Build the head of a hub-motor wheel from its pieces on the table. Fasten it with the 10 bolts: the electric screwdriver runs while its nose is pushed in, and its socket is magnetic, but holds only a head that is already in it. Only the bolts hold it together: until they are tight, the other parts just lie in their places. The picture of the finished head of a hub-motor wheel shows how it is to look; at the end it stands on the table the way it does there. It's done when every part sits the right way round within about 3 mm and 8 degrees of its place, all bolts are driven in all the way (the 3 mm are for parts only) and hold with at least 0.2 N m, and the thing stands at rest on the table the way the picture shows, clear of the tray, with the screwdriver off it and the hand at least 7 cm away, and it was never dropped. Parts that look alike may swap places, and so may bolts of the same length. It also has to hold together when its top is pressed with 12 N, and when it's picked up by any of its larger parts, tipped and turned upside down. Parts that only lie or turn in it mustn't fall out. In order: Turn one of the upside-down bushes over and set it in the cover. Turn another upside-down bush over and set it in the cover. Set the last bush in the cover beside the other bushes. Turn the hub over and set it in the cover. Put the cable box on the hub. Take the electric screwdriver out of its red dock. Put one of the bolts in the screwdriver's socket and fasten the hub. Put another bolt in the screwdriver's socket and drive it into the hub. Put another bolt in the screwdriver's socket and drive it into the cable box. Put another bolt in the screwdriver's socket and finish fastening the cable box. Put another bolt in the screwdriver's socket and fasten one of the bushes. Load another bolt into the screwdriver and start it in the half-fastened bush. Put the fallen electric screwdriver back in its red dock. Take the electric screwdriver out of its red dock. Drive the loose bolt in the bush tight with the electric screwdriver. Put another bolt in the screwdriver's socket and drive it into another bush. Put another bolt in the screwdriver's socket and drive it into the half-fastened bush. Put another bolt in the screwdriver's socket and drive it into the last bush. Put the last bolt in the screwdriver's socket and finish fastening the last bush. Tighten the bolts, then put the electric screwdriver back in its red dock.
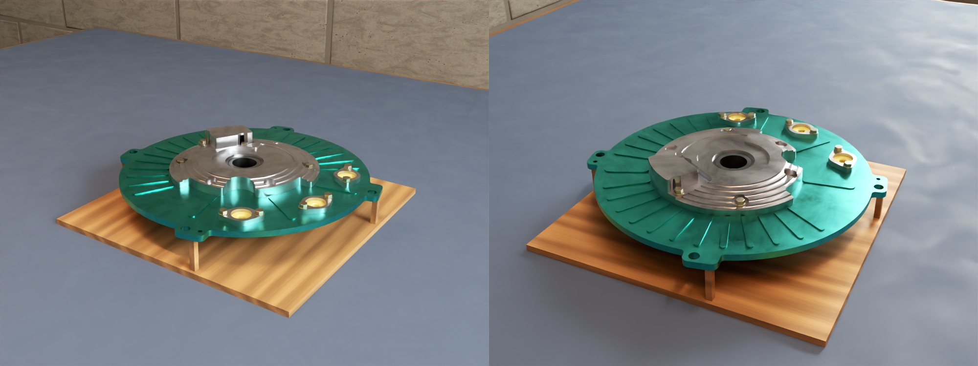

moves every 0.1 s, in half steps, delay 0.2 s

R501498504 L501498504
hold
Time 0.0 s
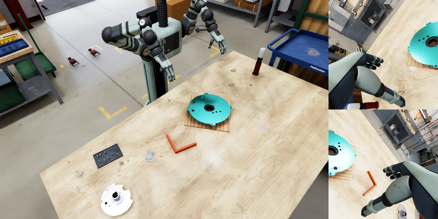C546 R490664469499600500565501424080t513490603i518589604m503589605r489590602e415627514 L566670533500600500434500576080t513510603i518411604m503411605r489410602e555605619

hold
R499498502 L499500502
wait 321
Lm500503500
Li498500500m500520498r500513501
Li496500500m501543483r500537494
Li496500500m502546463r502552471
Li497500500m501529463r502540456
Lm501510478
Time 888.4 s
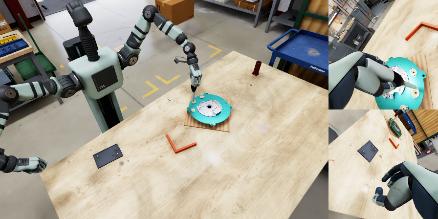C546 R346700356499600500592501539007t514525591i515554592m506536562r492534555e317637412 L529696486495600494457503590027t512481604i520442605m505442605r492464547e470614546

hold
hold
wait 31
L502496507
L506496515
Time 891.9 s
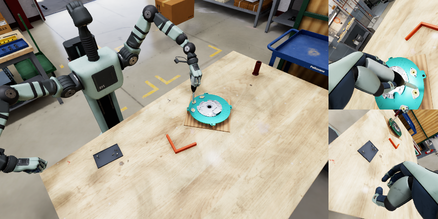C546 R346700356499600500592501539007t514525591i515554592m506536562r492534555e317637412 L529696486495600494457503590027t513481605i520442605m505442605r492464547e470614546

L512496523501500498500
L515498532499500496500
L512498529e501500498
L506500519
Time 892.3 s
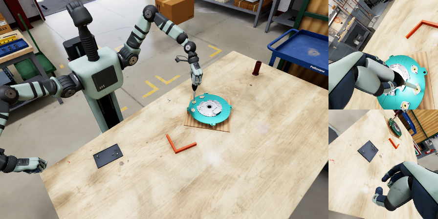C546 R346700356499600500592501539007t514525591i515554592m506536562r492534555e317637412 L531696490496600494457504590027t513481605i520442605m505442605r492464547e470614548

L503500509t502471490
L501500504
hold
hold
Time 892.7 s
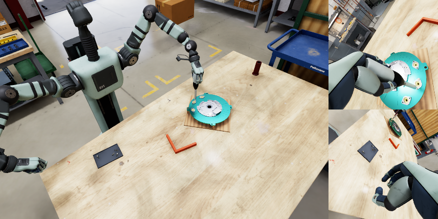C546 R346700356499600500592501539007t514525591i515554592m506536562r492534555e317637412 L532696493497600494457504590027t513481605i520442605m505442605r492464547e471614547

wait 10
Lt504471490
hold
hold
Lt503471489i498515496
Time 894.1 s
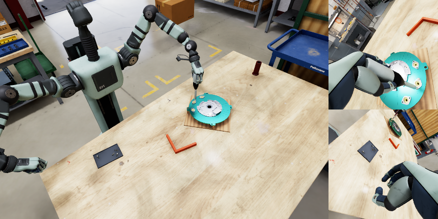C546 R346700356499600500592501539007t514525591i515554592m506536562r492534555e317637412 L532696493497600494457504590027t513481605i520442605m505442605r492464547e471614547

hold
hold
hold
Li497515495
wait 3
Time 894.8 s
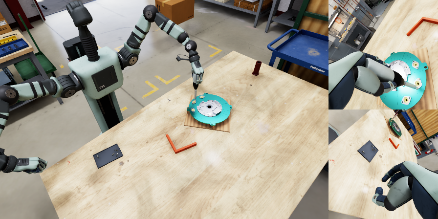C546 R346700356499600500592501539007t514525591i515554592m506536562r492534555e317637412 L532696493497600494457504590027t513481604i520441605m505442605r492464547e471614547

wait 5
Lt502471490
hold
hold
Lt502471489
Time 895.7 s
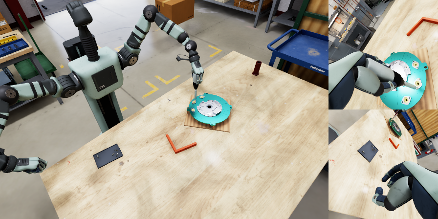C546 R346700356499600500592501539007t514525591i515554592m506536562r492534555e317637412 L532696493497600494457504590027t513481605i519441605m505442605r492464547e471614547

hold
hold
L497498503e499496485
hold
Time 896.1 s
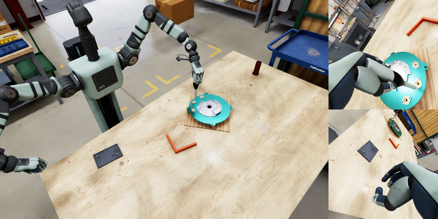C546 R346700356499600500592501539007t514525591i515554592m506536562r492534555e317637412 L532696493497600494457504590027t513481604i519441605m505442605r492464547e471614547

L495496503e497496482
hold
hold
hold
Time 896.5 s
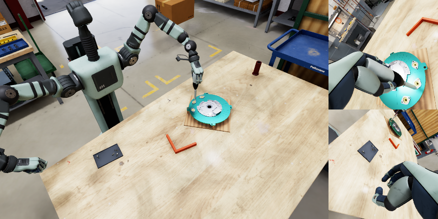C546 R346700356499600500592501539007t514525591i515554592m506536562r492534555e317637412 L532696493497600494457504590027t513481604i519441605m505442605r492464547e470613544

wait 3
L499498502
L499500502
L499500502
L497502501
L497502501
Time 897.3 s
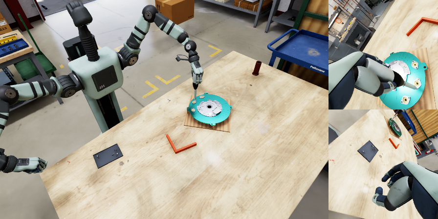C546 R346700356499600500592501539007t514525591i515554592m506536562r492534555e317637412 L532697493497600494457504590027t513481604i519441605m505442605r492464547e470613544

L499502502
L499502504
hold
L497498501
